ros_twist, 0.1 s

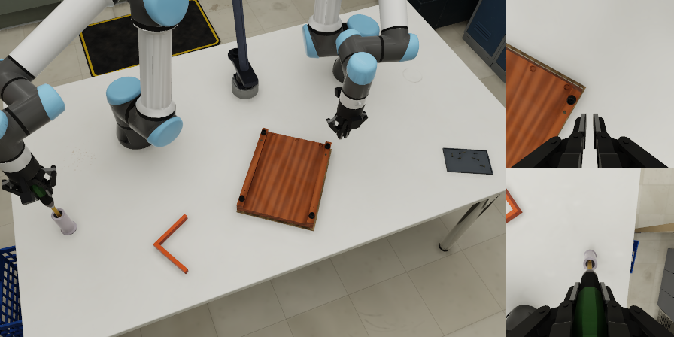R 351 -700 222, 0 0 -100, 0 -100 0, 28. L 394 187 127, 0 -1 -100, 11 99 -1, 10. Camera 1102 -386 1228, -52 19 -83, 35 94 0

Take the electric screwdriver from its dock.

right_twist: {linear: {x: 0.014, y: 0.139, z: 0.152}, angular: {x: 0.07, y: 0.00, z: -0.05}}
right_gripper: {position: 0.000}
left_twist: {linear: {x: 0.066, y: 0.178, z: 0.026}, angular: {x: -0.02, y: -0.02, z: 1.16}}
left_gripper: {position: 0.010}
